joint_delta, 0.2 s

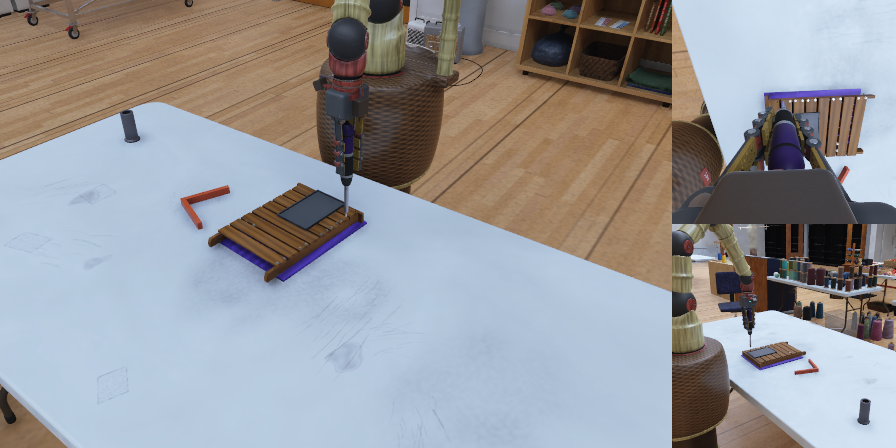R joints -26 7 38 99 1 35 -61, 483 222 188, 2 2 -100, 100 -7 2, 29. Torso joints 255. Base. Camera 1415 891 828, -65 -49 -58, -60 80 0

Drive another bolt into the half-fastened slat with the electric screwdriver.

R501499500501500500499471
